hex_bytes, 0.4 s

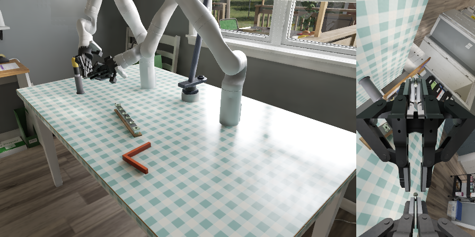R -476 399 1329, 11 65 -75, -31 -69 -65, 2. L -428 399 1306, -91 41 -1, -31 -70 -65, 15. Camera 1339, 0 44 90, 100 1 0

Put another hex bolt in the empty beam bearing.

800800800800800800FFF7FE80E862800800800D30
